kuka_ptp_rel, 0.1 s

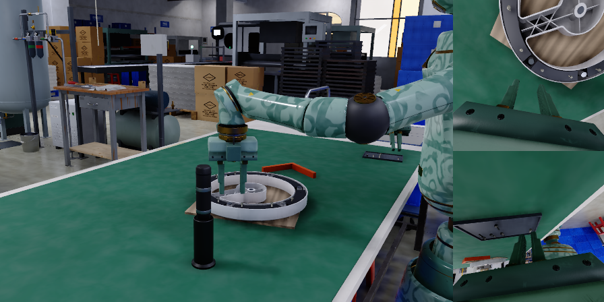R joints -49 51 49 96 151 -123 102, 171 -490 41, -7 70 -71, -100 -9 0, 12. L joints 79 39 -62 64 108 -117 -9, 612 340 97, -1 1 -100, -93 -36 1, 38. Torso joints 259. Base. Camera 362 1194 417, 29 -92 -25, -95 -30 1

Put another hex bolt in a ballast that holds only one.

R: PTP_REL {A1 -0.19, A2 -0.57, A3 0.03, A4 0.91, A5 -0.46, A6 0.51, A7 0.25}
